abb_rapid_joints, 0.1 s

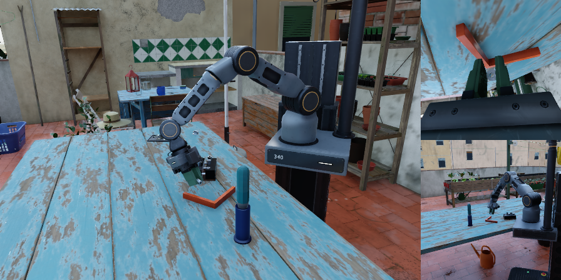R joints 41 52 82 26 65 -132, 473 -259 825, 4 48 -88, -97 21 7, 16. Torso joints 472. Base. Camera 1260 194 1277, -85 -42 -32, -44 90 -3
MoveAbsJ [40.9,52.2,82.3,25.5,65.0,-132.3], vmax, fine, tool0;
g_MoveTo 16.1;
Set_torso [472.3];
Set_base [0.0,0.0,0.0];

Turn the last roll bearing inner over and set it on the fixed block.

MoveAbsJ [39.6,47.3,88.5,18.1,58.7,-124.2], vmax, fine, tool0;
g_MoveTo 8.9;
